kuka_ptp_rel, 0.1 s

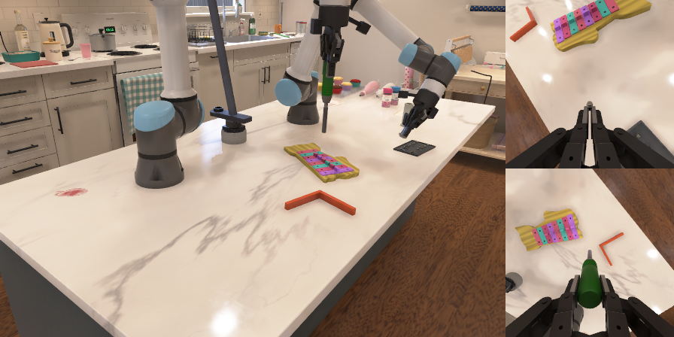R joints 15 -2 91 88 90 -30, 479 -165 356, -1 0 -100, 71 -71 0, 29. L joints -9 21 105 105 60 26, 584 245 100, -22 -54 -81, -68 68 -27, 3. Camera 979 -1115 516, -57 72 -39, 78 62 1

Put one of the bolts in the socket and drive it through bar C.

R: GRIP(0.0)
L: PTP_REL {A1 -0.29, A2 0.35, A3 0.32, A4 -0.79, A5 -2.11, A6 1.90}
L: GRIP(0.1)
